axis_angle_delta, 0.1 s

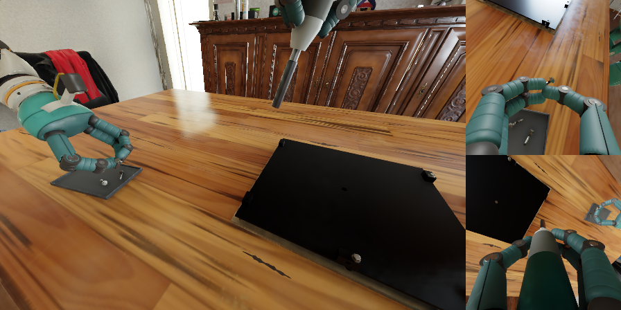R 436 -112 1033, 7 23 -97, -5 97 23, 23, tips 0 -22 145, 12 19 146, -12 18 146. L 443 176 829, -23 -70 -67, -97 20 13, 0, tips 0 7 129, 12 -5 130, -12 -4 130. Base. Camera 194 -6 1002, 84 -6 -54, -7 -100 0

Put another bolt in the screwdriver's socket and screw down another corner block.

right position: -2.6 3.6 0.9; rotation: 0.06 -0.27 0.96 19.9; gripper: 0.9; thumb: 0.0 2.3 -1.0; index: 0.0 -2.0 -0.8; middle: 0.0 -1.6 -0.7
left position: -1.6 -4.0 0.9; rotation: -0.53 0.75 0.40 17.3; thumb: 0.0 -0.1 -0.1; index: 0.0 0.2 -0.1; middle: 0.0 0.0 -0.1
base: 0.0 0.0 0.0
